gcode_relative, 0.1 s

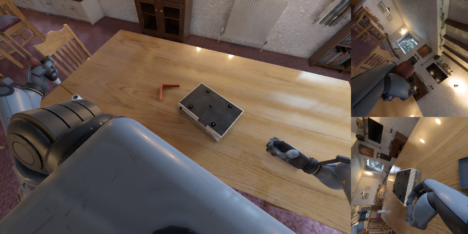R 434 -223 133, -50 86 8, 72 47 -52, 0, tips 17 39 107, 24 50 109, 6 44 72, -13 41 65. L 181 734 295, 99 -10 2, -10 -99 -1, 0, tips 37 -58 105, 24 -37 70, 6 -36 69, -12 -32 64. Base. Head 35 62. Camera 103 37 650, 38 27 -88, 57 -82 0

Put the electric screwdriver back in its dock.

T2 G91 G1 X-1.0 Y-0.1 Z-7.6
